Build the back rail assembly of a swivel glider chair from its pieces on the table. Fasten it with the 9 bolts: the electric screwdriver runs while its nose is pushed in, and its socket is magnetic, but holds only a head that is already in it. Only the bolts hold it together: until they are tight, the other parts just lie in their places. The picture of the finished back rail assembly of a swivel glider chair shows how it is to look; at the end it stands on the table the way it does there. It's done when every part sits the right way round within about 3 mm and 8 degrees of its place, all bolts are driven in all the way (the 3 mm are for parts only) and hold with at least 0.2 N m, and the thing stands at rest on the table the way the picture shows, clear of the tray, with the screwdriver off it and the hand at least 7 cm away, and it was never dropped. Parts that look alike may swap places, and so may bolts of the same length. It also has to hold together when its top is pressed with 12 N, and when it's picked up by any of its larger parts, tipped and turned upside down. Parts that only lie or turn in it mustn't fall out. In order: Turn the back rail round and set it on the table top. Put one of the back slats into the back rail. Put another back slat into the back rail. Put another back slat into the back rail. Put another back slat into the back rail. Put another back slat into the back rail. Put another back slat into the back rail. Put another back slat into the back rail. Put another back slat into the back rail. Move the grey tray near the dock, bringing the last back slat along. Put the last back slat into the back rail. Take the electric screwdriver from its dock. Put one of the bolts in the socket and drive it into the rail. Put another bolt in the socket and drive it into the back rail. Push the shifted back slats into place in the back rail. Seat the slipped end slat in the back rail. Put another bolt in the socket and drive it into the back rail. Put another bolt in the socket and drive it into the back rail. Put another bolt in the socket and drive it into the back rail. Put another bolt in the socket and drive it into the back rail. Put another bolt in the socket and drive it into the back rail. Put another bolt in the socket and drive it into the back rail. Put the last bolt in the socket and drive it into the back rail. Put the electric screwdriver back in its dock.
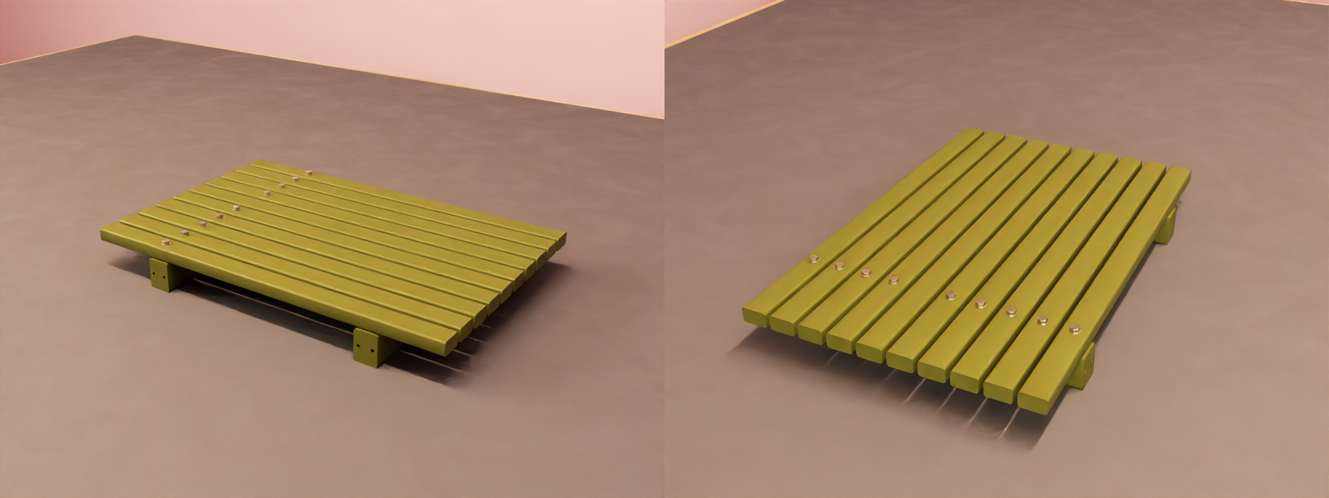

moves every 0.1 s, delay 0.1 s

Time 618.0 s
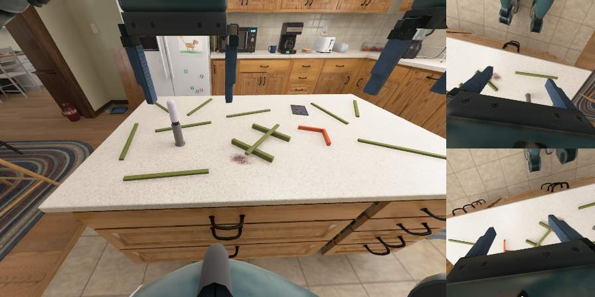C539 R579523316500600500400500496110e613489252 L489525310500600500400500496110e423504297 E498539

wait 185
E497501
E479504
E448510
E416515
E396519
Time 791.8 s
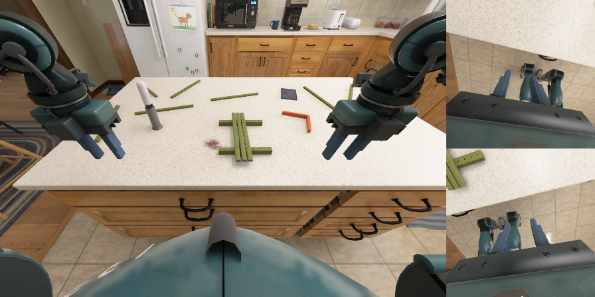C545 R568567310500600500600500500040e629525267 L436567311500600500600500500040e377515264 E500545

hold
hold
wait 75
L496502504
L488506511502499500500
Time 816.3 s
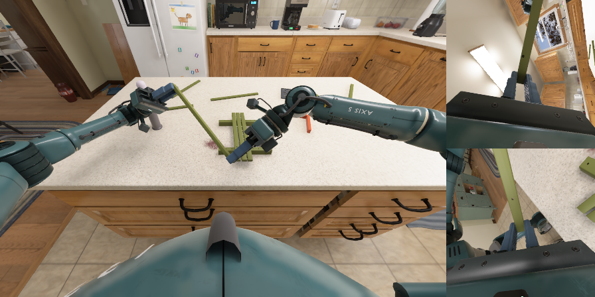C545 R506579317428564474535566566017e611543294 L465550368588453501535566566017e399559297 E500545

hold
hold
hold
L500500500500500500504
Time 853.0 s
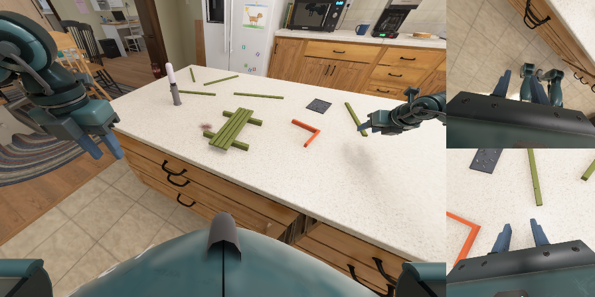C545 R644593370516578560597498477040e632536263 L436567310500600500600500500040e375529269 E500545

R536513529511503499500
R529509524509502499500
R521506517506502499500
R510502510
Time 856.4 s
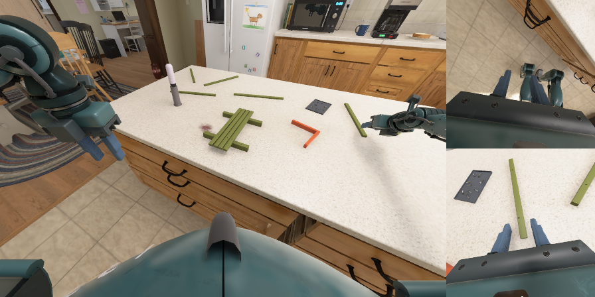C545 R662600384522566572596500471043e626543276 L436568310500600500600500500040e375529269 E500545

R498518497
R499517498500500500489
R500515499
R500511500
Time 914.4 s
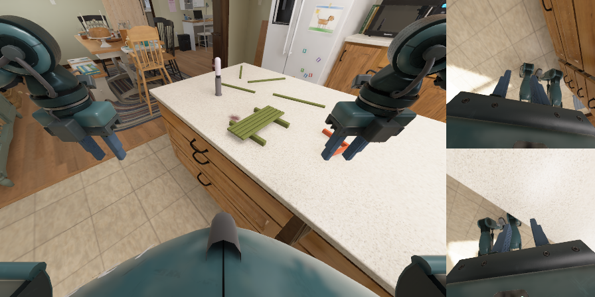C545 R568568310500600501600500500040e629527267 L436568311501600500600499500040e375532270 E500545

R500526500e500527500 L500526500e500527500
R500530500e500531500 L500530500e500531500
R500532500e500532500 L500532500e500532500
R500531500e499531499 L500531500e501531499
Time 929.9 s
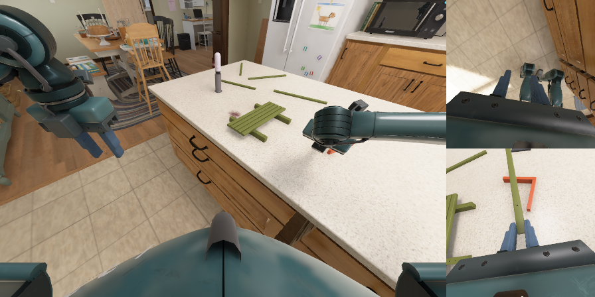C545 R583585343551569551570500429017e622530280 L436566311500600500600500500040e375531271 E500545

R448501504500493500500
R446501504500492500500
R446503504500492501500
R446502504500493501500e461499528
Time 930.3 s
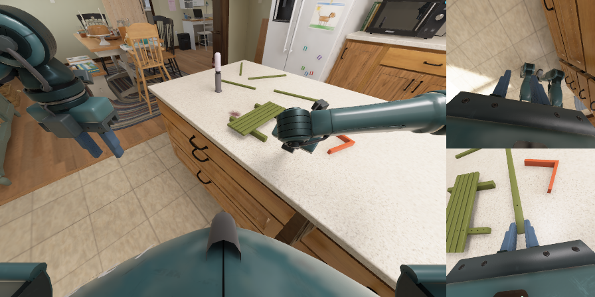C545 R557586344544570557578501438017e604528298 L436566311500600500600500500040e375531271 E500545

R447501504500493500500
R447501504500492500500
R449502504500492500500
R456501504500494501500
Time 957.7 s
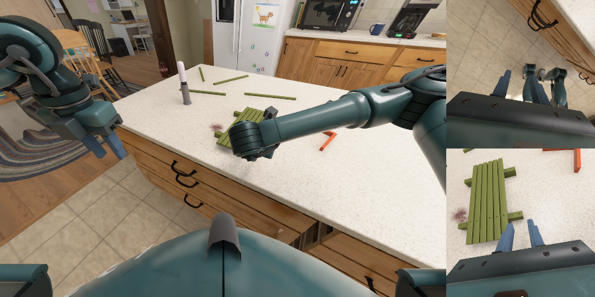C545 R533589341533571562589499454029e587530308 L436569312500600500599500489040e376532271 E500545

R535479470479487506500 L500510509500514500500
R534479470478487506505 L500504504
R535479470477487506500
R536479469477487506500
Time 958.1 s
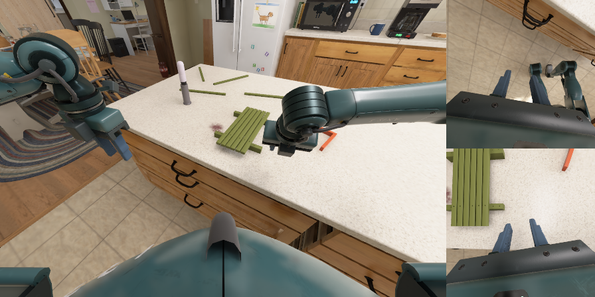C545 R547580330517589543596495472038e611525292 L436573317500600500595500469040e376534273 E500545

R536478469477487506500
R534478469478488505500
R528481473481489504500
R522485480486492503505
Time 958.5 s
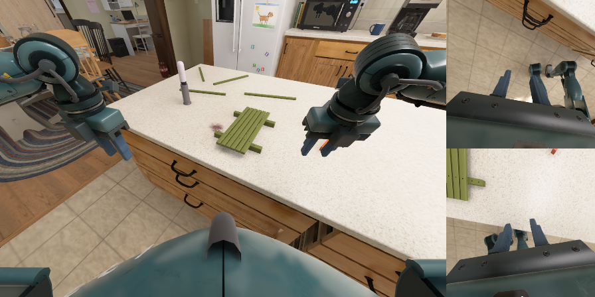C545 R563570315502599511600498494038e627527271 L436573317500600500595500470040e376534273 E500545

R513491489491495502500
R505496495496498501497
hold
hold
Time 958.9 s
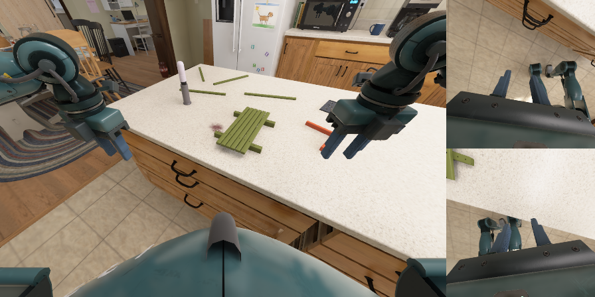C545 R568567310499600501600501500040e629528268 L436573317500600500595500470040e376534273 E500545

hold
hold
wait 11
B499502497
B499504494
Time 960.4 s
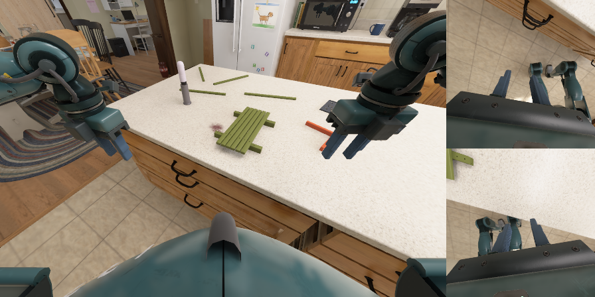C545 R568567310499600500600501500040e628528268 L436573317500600500595500470040e376534273 E500545

R500500500 B499507491
B498509489
B497511486
B497513483
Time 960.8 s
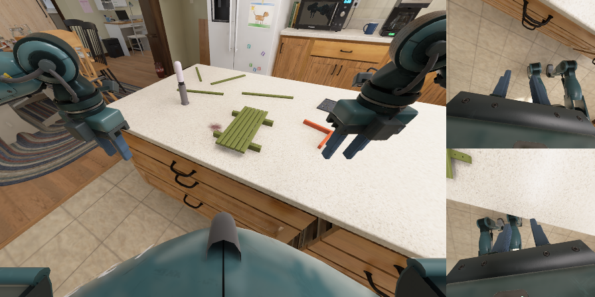C545 R568567310499600500600501500040e629528269 L436573317500600500595500470040e377534273 E500545

B497515480
B496517478
B496519475
B495522472
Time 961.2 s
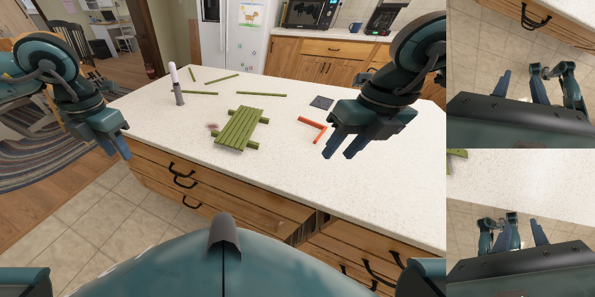C545 R568567310499600501600501500040e629528268 L436573317500600500595500470040e376534273 E500545

B495523470
B495525467
B495527465
B494529463
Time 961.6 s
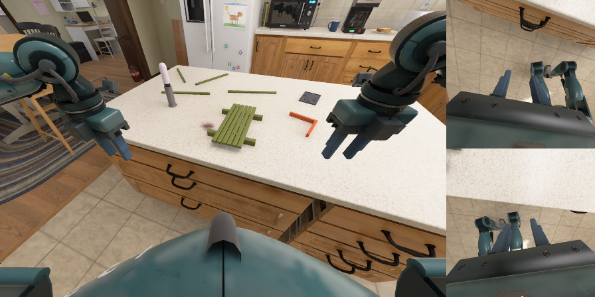C545 R568567310499600501600501500040e629528270 L436573317500600500595500470040e377534272 E500545

L500500500 B494530461
B494531458
B493533457
B493534456
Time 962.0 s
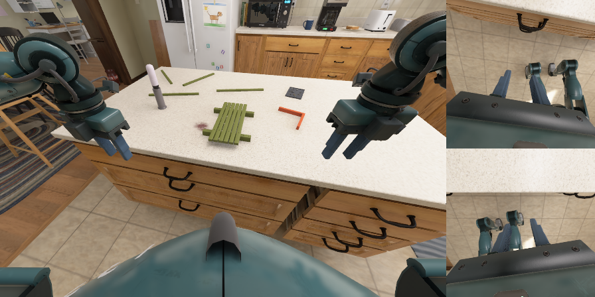C545 R568567310499600501600501500040e629528268 L436573317500600500595500470040e376534273 E500545

B493536454
B493537452
B493538450
B493538450
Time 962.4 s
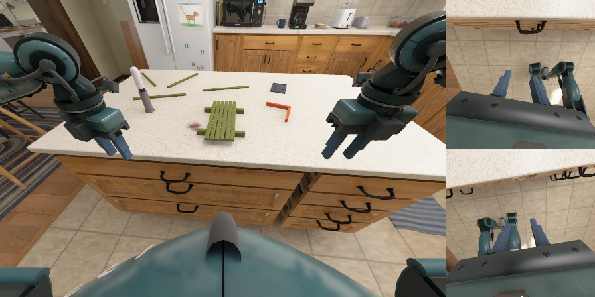C545 R568567310499600501600501500040e629528268 L436573317500600500595500470040e376534273 E500545

B492539449
B492540448
B492541447
B493541447
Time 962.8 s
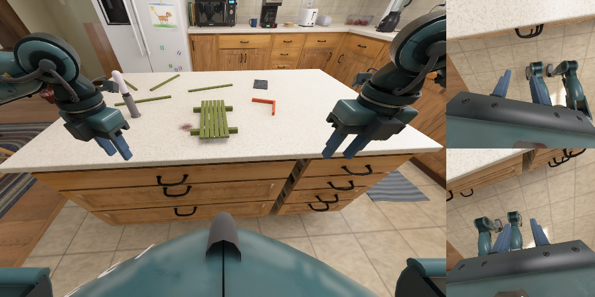C545 R568567310499600501600501500040e629528268 L436573317500600500595500470040e376534273 E500545

B492541446
B492541446
B492541446
B492542446
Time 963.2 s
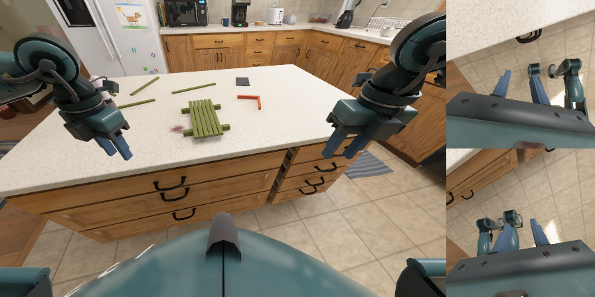C545 R568567310499600501600501500040e630528271 L436573317500600500595500470040e378534271 E500545

B492542446
B492541447
B493540447
B493539448
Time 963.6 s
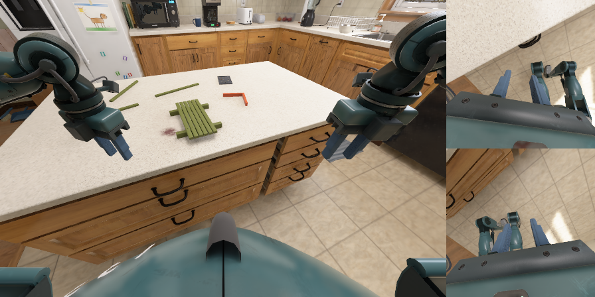C545 R568567310499600501600501500040e629528268 L436573317500600500595500470040e376534273 E500545

B493539449
B492538451
B492538452
B493537453
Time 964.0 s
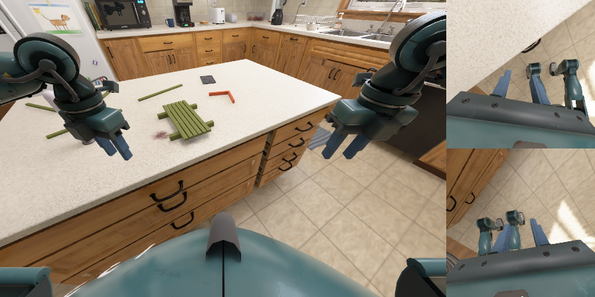C545 R568567310499600501600501500040e629528268 L436573317500600500595500470040e376534273 E500545

B493535453
B493534455
B494532458
B494531460
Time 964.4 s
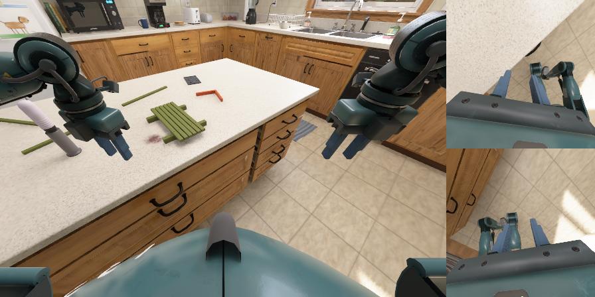C545 R568567310499600501600501500040e629528268 L436573317500600500595500470040e376534273 E500545

B494530461
B494528463
B495526466
B495524468
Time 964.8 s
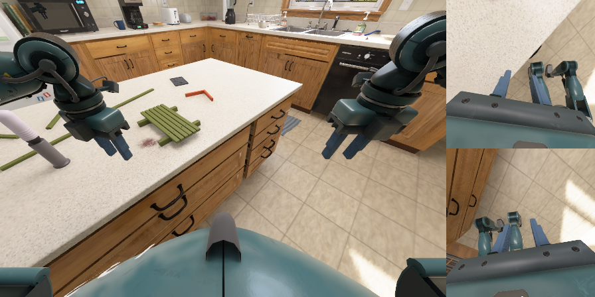C545 R568567310499600501600501500040e629528268 L436573317500600500595500470040e376534273 E500545

B495523471
B495521473
B496519475
B496516478
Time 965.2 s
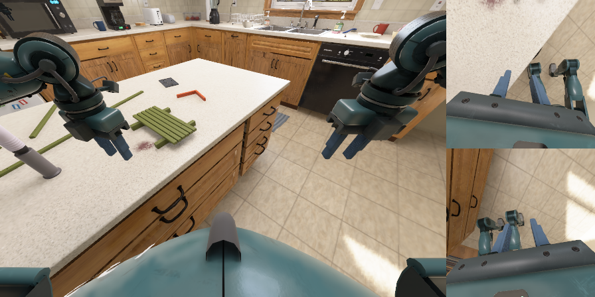C545 R568567310499600501600501500040e629528270 L436573317500600500595500470040e377534272 E500545

B497514481
B497513484
B498511486
B498508489
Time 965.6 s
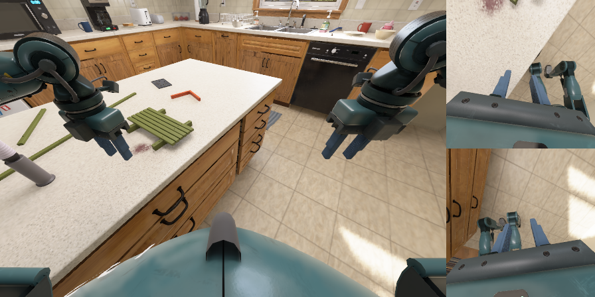C545 R568567310499600501600501500040e629528268 L436573317500600500595500470040e377534273 E500545

B499505492
B499503496
hold
hold
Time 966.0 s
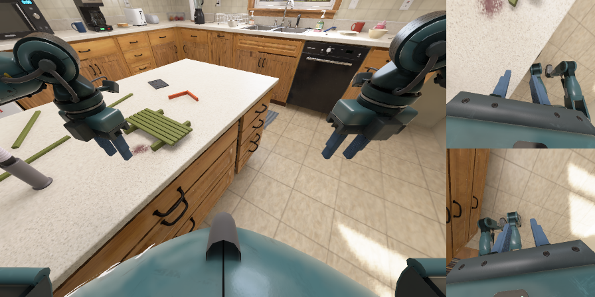C545 R568567310499600501600501500040e629528268 L436573317500600500595500470040e377534273 E500545

hold
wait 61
L499498501
L495489506500500499500
L490478512500500498500
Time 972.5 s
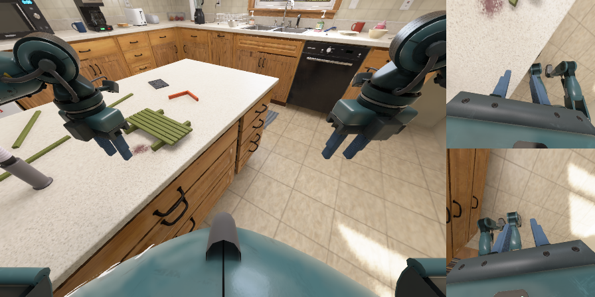C545 R568567310499600501600501500040e629528268 L436573317500600500595500470040e376534273 E500545

L483467517499500497500
L479460521499500497500
L477457522500500497500
L475459522500500497500e505480503
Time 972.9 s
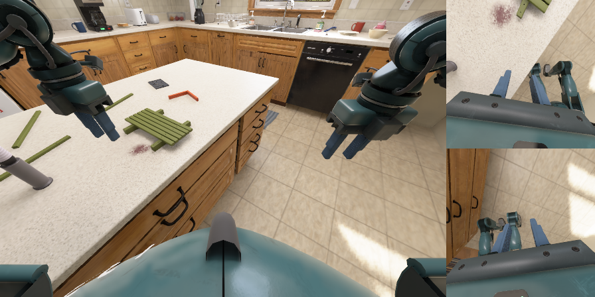C545 R568567310499600501600501500040e629528268 L429560324504600499595496470040e377531274 E500545

L471463522500501497500e505474499
L465468523500500497500e505473497
L460475522500500497500e505477496
L455480521501500497500e505479496
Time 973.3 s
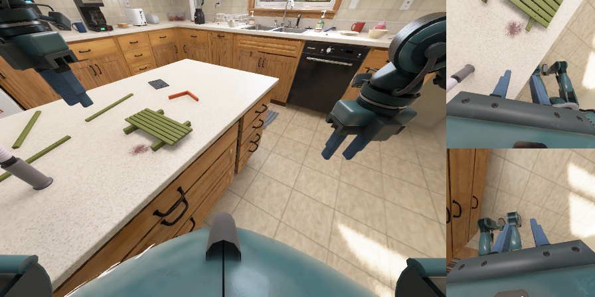C545 R568567310499600501600501500040e629528268 L415543334510599498595490469040e380519274 E500545

L451486518502500498500e505483496
L448492515502500499500
L447500511
L448506507501500500500
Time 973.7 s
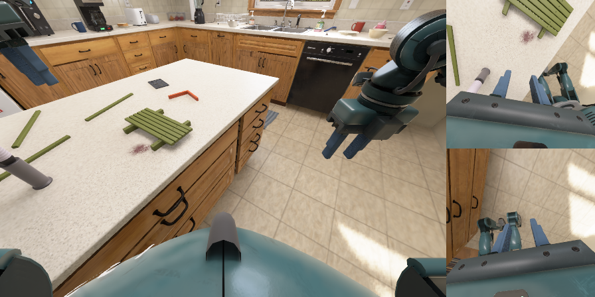C545 R568566310499600501600501500040e629528268 L393536342514599500594487469040e382514274 E500545

L449512503502500501500
L449517500e497504498
L450522496501499502500
L452524492
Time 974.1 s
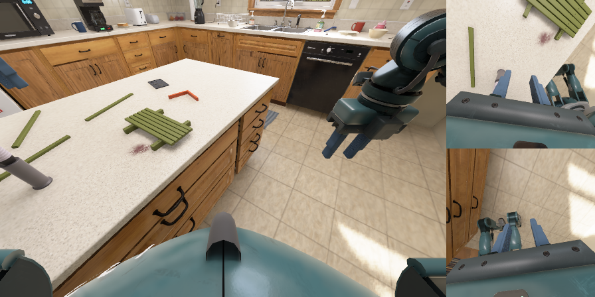C545 R568567310499600501600501500040e629528268 L374541343514599502594487469040e381516274 E500545

L454528488501500503500
L455530486
L457530484500500503500
L459530483
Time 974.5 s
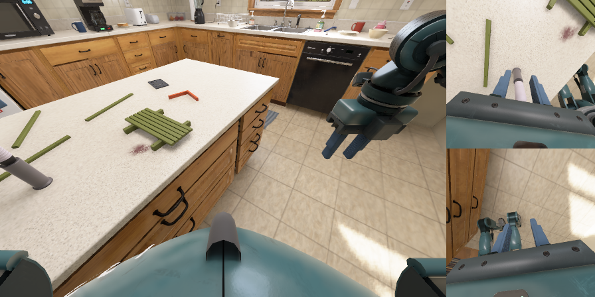C545 R568567310499600501600501500040e629528268 L352554337511599503595491469040e377522270 E500545

L462532481500500503500
L465536479500500503500
L467539478499500503500
L469540477499500503500
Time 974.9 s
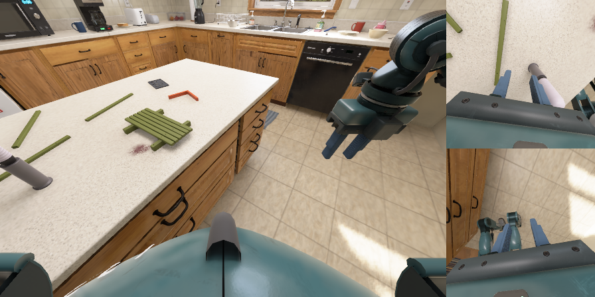C545 R568567310499600501600501500040e629528268 L336568328507600502595494469040e374528266 E500545

L471540477499500503500
L472539478499500503500
L472539479
L473537480500500502500
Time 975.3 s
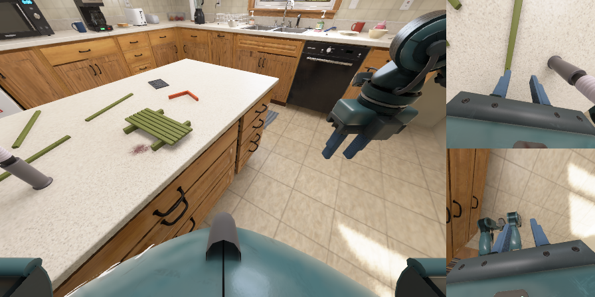C545 R568567310499600501600501500040e629528268 L324586319503600501595497469040e371535262 E500545

L477531482500500503500
L484522487
L492511493
hold
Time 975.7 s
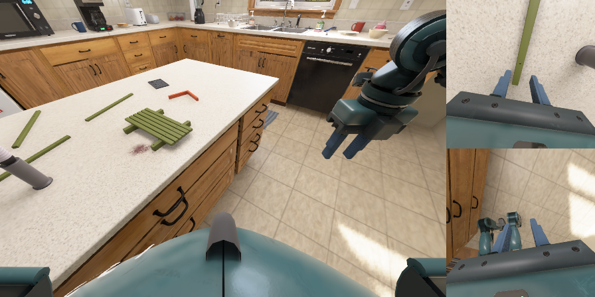C545 R568567310499600501600501500040e629528268 L315598312500600500595500469040e371539262 E500545

L499500500
hold
hold
hold
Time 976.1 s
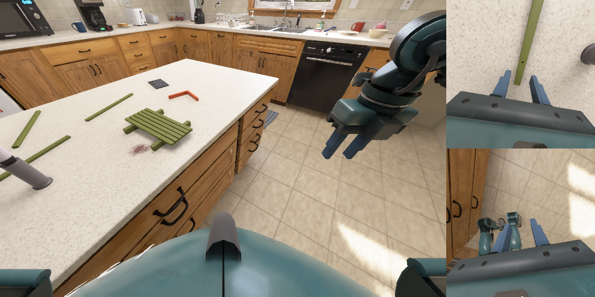C545 R568567310499600501600501500040e629528268 L315598312500600501595500469040e371539263 E500545

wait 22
L501501500499500500503
L501506501
L500513501500500500493
L500517501
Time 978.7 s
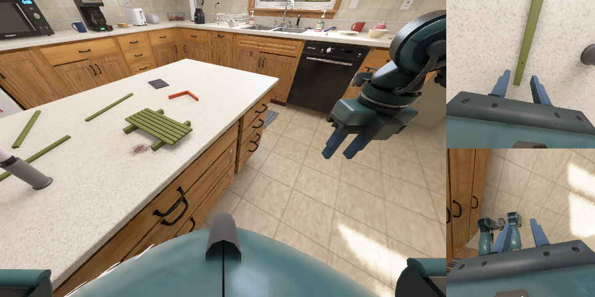C545 R568567310499600501600501500040e629528268 L315600312500600500595500469042e372540264 E500545

L499516501500500500495
L499513501
L499511500
L500506500
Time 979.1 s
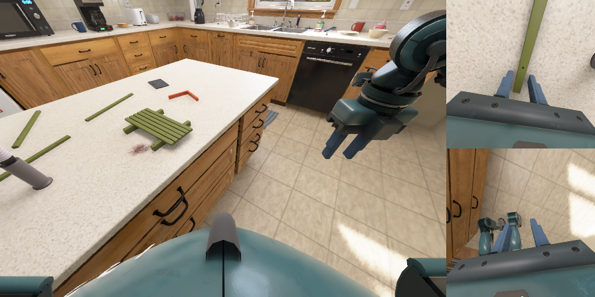C545 R568567310499600501600501500040e629528268 L315606312500600500595500469032e373542266 E500545

L500502500
hold
L500500500500500501468
hold
